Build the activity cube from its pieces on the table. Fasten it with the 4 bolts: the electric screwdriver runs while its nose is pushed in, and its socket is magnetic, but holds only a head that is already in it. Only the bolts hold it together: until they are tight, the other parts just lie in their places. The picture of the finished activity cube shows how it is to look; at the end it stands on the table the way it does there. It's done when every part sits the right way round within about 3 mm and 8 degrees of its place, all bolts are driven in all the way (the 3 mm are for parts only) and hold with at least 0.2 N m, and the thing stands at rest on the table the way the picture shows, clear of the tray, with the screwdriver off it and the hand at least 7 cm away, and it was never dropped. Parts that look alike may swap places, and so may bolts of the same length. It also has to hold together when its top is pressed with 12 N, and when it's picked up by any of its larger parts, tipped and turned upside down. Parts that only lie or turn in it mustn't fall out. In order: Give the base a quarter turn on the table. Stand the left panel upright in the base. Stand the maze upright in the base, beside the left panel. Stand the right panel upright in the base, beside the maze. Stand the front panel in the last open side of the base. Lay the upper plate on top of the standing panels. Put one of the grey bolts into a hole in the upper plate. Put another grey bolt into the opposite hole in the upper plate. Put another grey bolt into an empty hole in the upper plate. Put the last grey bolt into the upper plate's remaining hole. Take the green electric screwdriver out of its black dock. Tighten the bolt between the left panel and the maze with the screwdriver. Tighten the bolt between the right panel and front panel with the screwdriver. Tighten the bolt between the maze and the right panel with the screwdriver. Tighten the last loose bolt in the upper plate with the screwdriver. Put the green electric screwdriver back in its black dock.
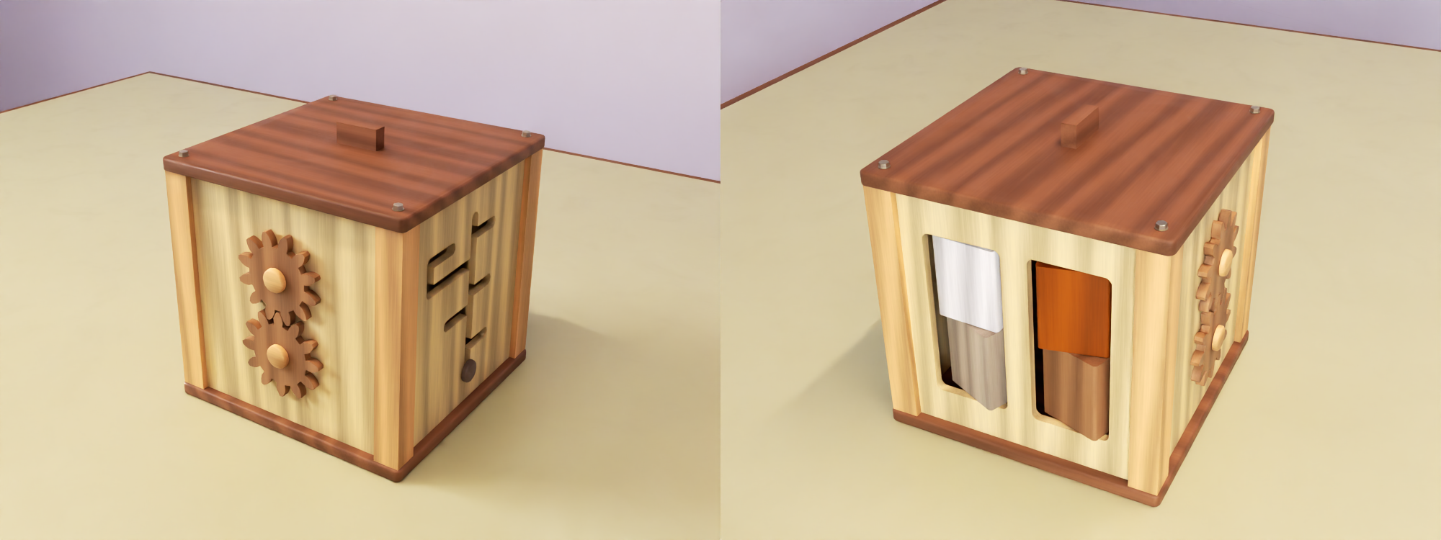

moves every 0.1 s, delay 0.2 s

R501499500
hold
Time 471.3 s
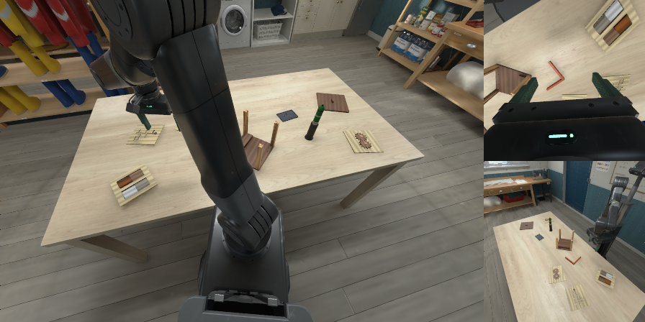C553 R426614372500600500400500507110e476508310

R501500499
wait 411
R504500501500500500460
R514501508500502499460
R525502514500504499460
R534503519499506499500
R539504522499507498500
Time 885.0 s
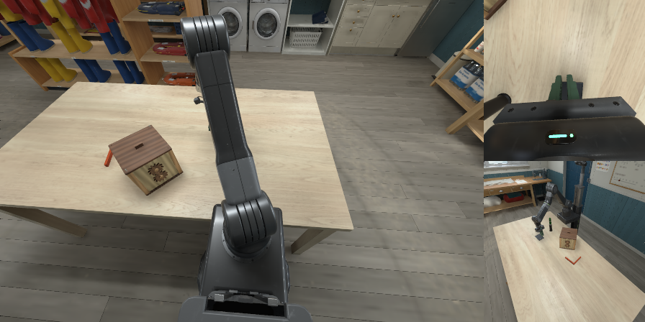C553 R458668427477597493481502598010e476542368

R526514508504504486500
R522512506503503488500
R515508504502501492500
hold
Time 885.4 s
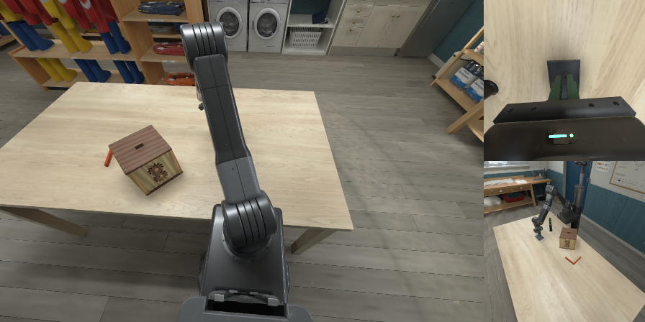C553 R470674431497600499487501599010e474546370

hold
hold
hold
R501500499
hold
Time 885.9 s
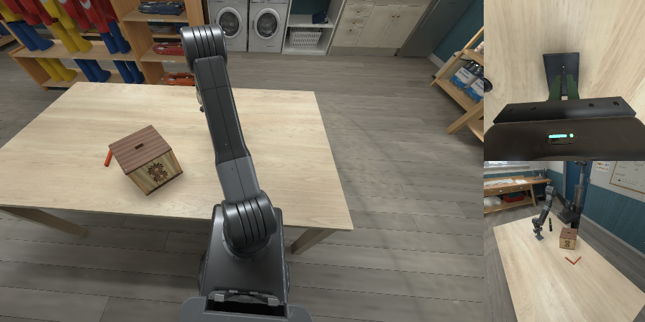C553 R471675432500600500487500599010e474547371

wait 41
R500499499
R497503498
R493507498
R491510498
R490510498
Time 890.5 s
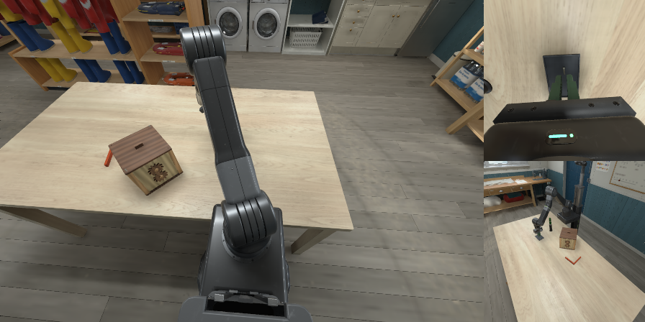C553 R469677431500600500487500599010e473548371

R492509498
R495508499
R499506499
R500504499
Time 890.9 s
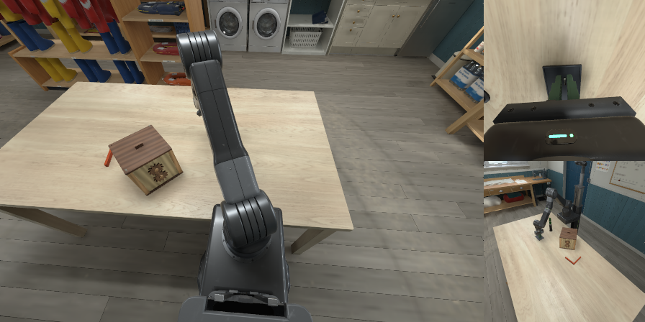C553 R466681431500600500487500599010e470551373

R500503499
R500502500
hold
R501501499
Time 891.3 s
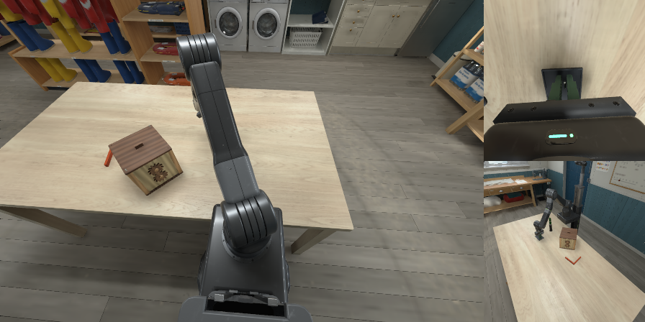C553 R466683431500600500487500599009e470552373

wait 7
R501501499500501500491
hold
hold
hold
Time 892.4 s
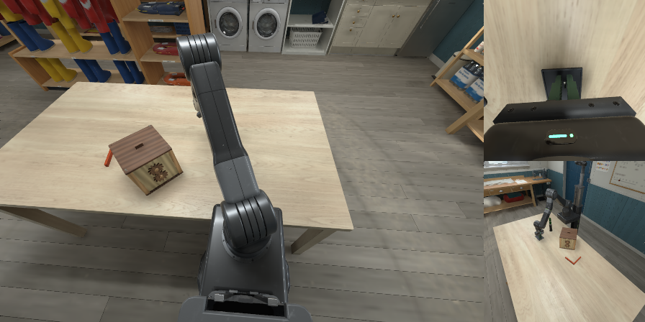C553 R466683431500600500488500599006e470552373

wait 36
R501499499
R499492496500499501500
R496484492499498502500
R492478486498496504500
R488476479496495507500
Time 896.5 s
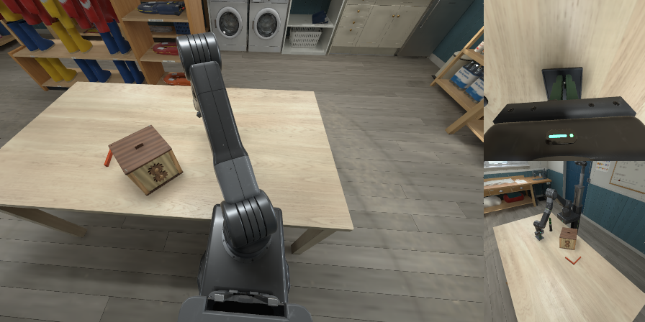C553 R465681430499600500487500599006e470549371

R484473473495494510500
R481472470494493512500
R480470469493493513500
R480469468492493513500
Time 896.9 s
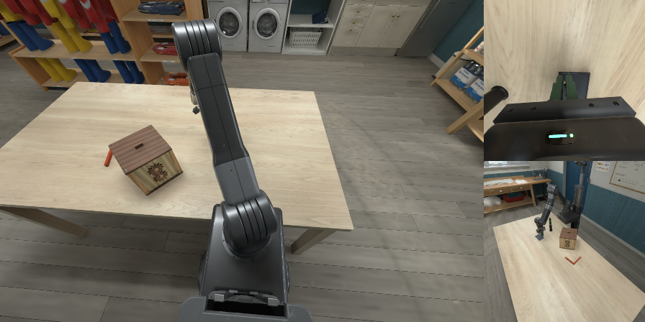C553 R459670420488599493478504598006e472539364

R480468468492493513500
R480467469493494514500
R480466470493494515500
R480466471493493514500
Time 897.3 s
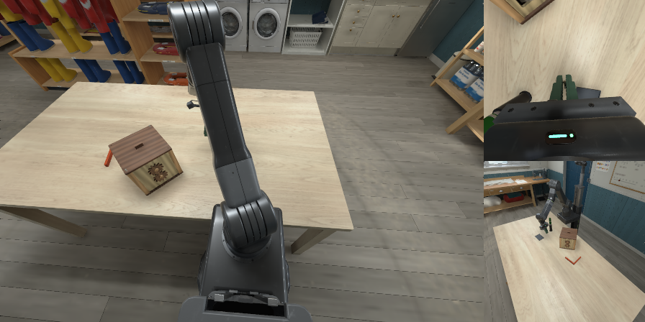C553 R450657407470594481467509594006e475530355

R480467472493493514500
R479468471493493515500
R478470471493493515500
R478473471493492515500
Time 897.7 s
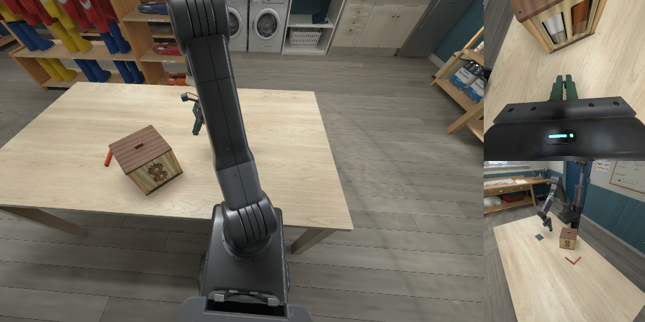C553 R439640393452581467454509589006e478524349

R478477470494492515500
R477482469494492514500
R477488468494491513500
R477494469495492512500
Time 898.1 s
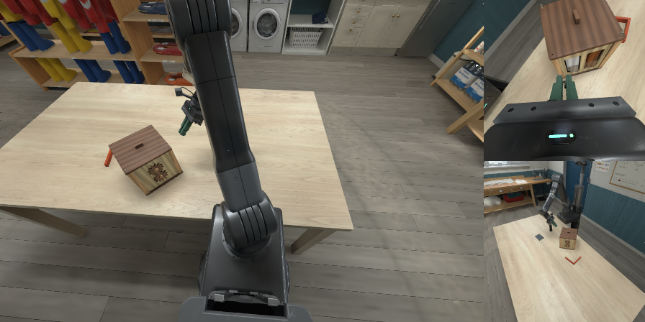C553 R430631382441568456444506583006e478522345

R479499472496494510500
R483503477497495508500
R491502486
R498500495499499501500
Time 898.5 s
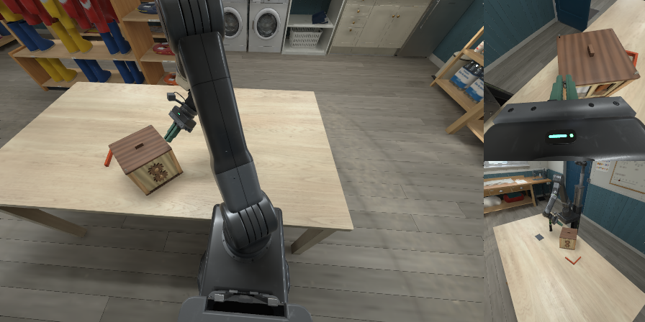C553 R420629369437554445435501576006e473524346

R501499499
hold
hold
hold
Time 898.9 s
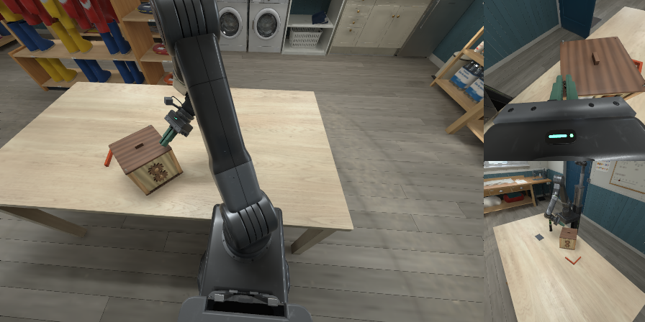C553 R419630367437552443433501575006e473524346

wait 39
R501500499
R502502500
R503504501501500501500
R502505501
R502504500
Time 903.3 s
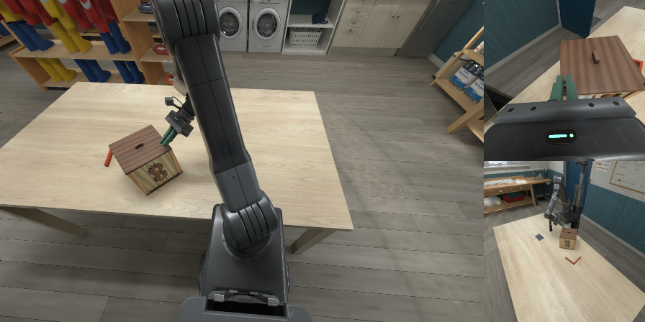C553 R419631368436552443433500574006e473525347

R502504499
R501503499
R500501499
R499501498
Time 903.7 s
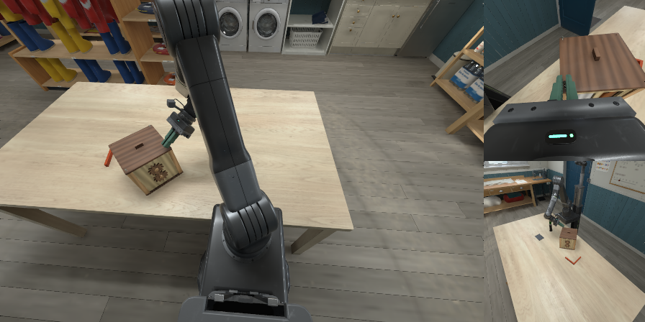C553 R420633368436552443433500575006e472526348

hold
R499501498
R499501498
R500500498498500502500
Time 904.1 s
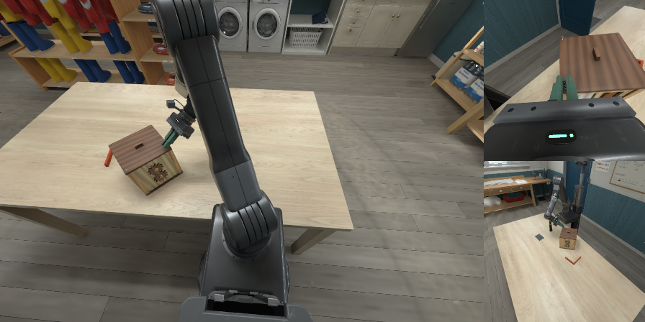C553 R419633367436552443433500575006e472526348

R501499499494500507500
R502498500490500511500
R503498501488500514500
R503499502488500514500
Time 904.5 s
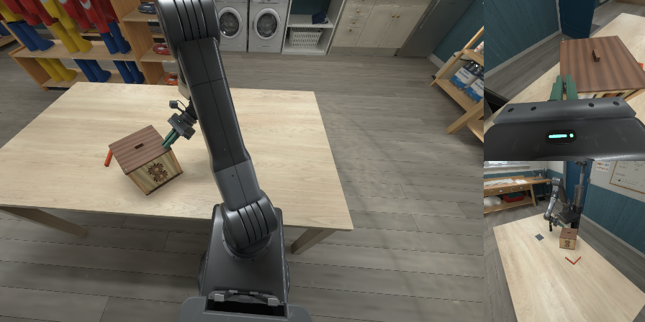C553 R419633368432541439433500575006e472530354

R504499502488500514500
R504499502489500512500
R502499501494500507500
hold
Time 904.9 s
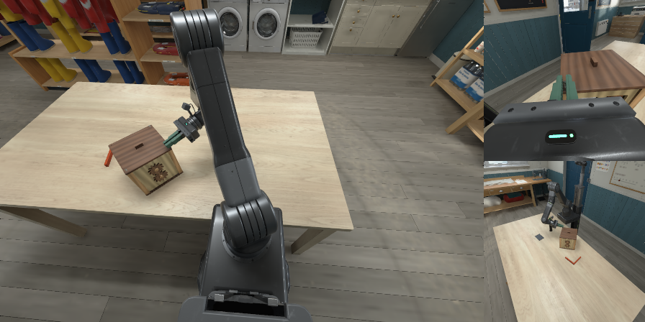C553 R421633369426515434433500575006e473540365

R501499499
hold
hold
hold
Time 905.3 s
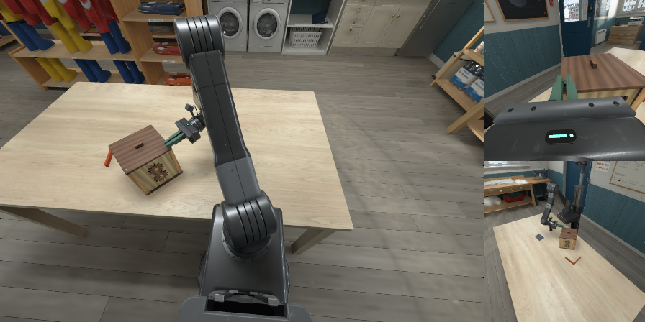C553 R421633369426513434433499575006e473541366

hold
hold
hold
hold
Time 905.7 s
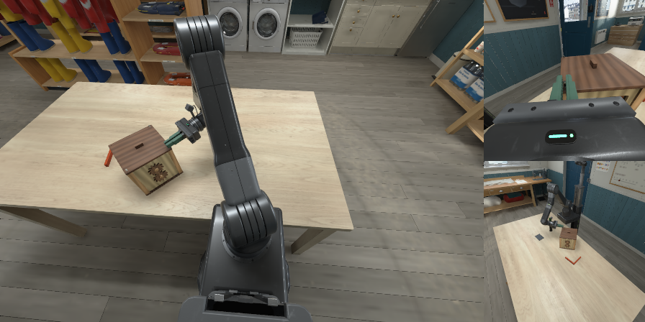C553 R421633369426513434433499575006e473541366

R501501499
R501502499
R501502499
R501502499
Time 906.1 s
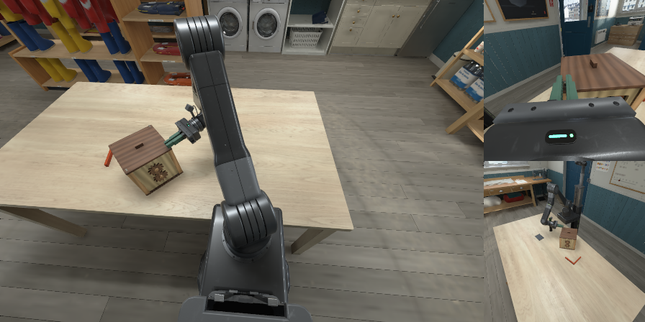C553 R421634369426513434433499575006e473541366

hold
R501501500
hold
hold
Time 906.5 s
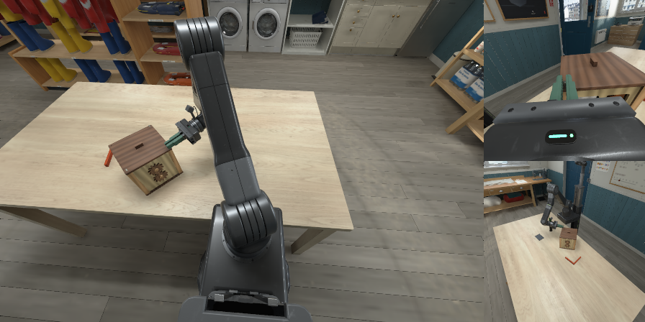C553 R421634369426513434433499575006e473542367

R500500500
hold
R500500499
hold
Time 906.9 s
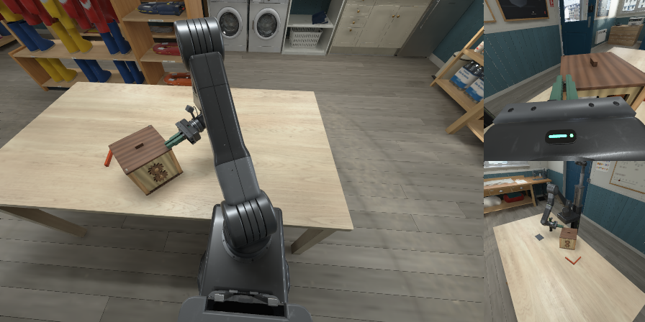C553 R421634369426513434433500574006e473542367

hold
R501501498
hold
R502501499
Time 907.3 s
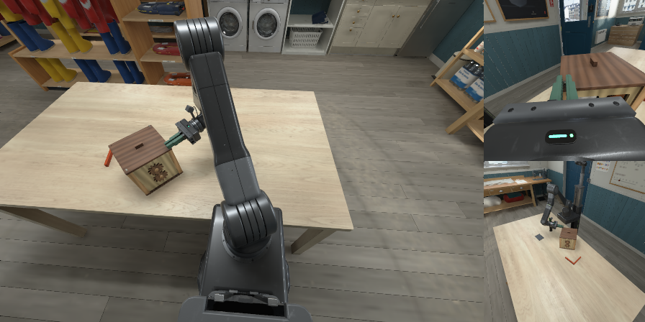C553 R421634369426513434433499575006e473542367

hold
R501500501
R501500500
hold
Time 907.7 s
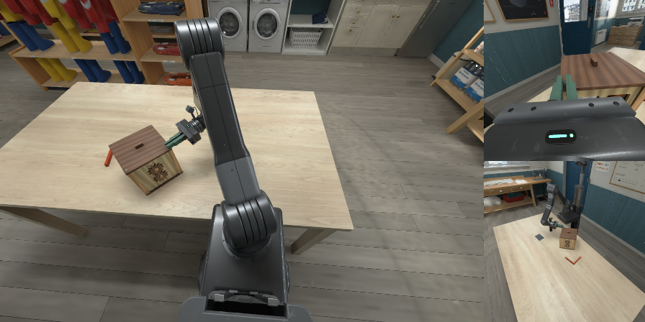C553 R421635369426512434433500574006e473542367

hold
hold
hold
hold
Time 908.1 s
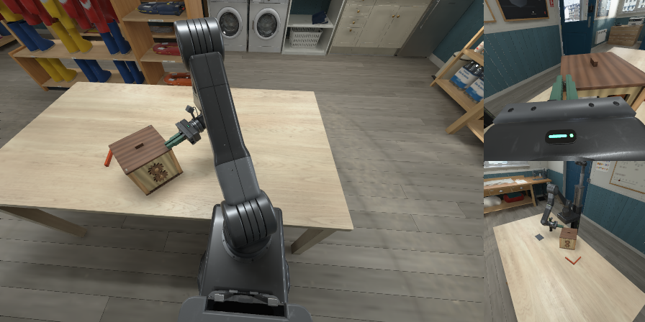C553 R421635369426512434433499574006e473542367

hold
hold
hold
hold
